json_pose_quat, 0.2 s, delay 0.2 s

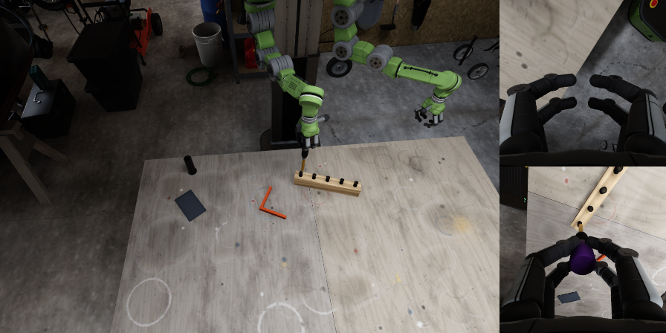R 623 -46 290, 4 1 -100, 94 34 4, 6, tips 20 -11 145, 18 11 146, -18 10 145, -18 -12 145. L 409 587 137, -1 0 -100, -86 -51 1, 16, tips 18 16 131, 18 -16 131, -18 -16 131, -18 16 131. Base. Camera 1436 -252 1286, -59 -3 -81, 4 100 -7
{"right": {"position": [0.623, -0.046, 0.290], "rotation": [0.013, 0.574, 0.819, 0.013], "gripper": 0.006, "thumb": [0.020, -0.011, 0.145], "index": [0.018, 0.011, 0.146], "middle": [-0.018, 0.010, 0.145], "ring": [-0.018, -0.012, 0.145]}, "left": {"position": [0.409, 0.587, 0.137], "rotation": [0.002, 0.868, -0.496, -0.003], "gripper": 0.016, "thumb": [0.018, 0.016, 0.131], "index": [0.018, -0.016, 0.131], "middle": [-0.018, -0.016, 0.131], "ring": [-0.018, 0.016, 0.131]}, "base": [0.000, 0.000, 0.000]}

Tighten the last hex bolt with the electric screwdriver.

{"right": {"position": [0.621, -0.051, 0.282], "rotation": [0.012, 0.574, 0.819, 0.010], "gripper": 0.000, "thumb": [0.018, 0.001, 0.139], "index": [0.019, -0.011, 0.136], "middle": [-0.017, -0.011, 0.134], "ring": [-0.018, 0.013, 0.132]}, "left": {"position": [0.409, 0.588, 0.136], "rotation": [0.001, 0.869, -0.495, -0.003], "thumb": [0.018, 0.015, 0.131], "ring": [-0.018, 0.015, 0.131]}}
